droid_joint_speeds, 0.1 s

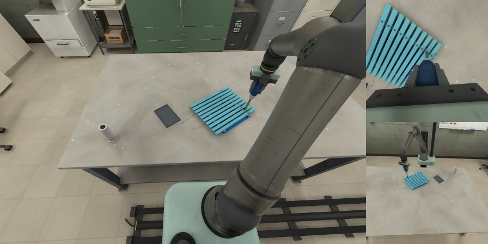R joints 32 28 11 91 -6 61 -3, 538 -225 175, 1 0 -100, -29 -96 -1, 33. Torso joints 429. Base. Camera 4 149 670, 57 -1 -82, -2 -100 0

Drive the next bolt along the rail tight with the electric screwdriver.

[0.00, 0.00, 0.00, 0.00, 0.00, 0.00, 0.00, 0.79, 0.000, 0.000, 0.000, 0.00]
